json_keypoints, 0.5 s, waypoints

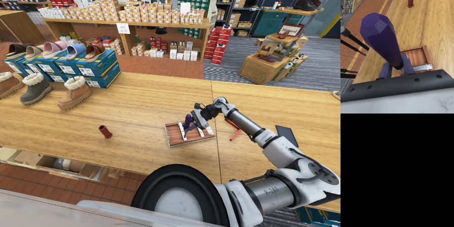R 609 -18 148, -30 71 -63, 92 39 0, 27. Base. Head 9 50. Camera 246 12 696, 64 10 -76, 16 -99 0
{"arm": {"points": [645.8, -103.6, 224.5, 587.7, -27.6, 148.3, 631.1, -9.0, 148.4]}, "base": [0.0, 0.0, 0.000], "head": [0.156, 0.871]}

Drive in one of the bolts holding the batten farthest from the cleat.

{"arm": {"points": [645.4, -103.2, 226.6, 600.0, -22.1, 150.0, 618.4, -14.2, 150.0]}, "base": [0.0, -0.1, 0.000]}
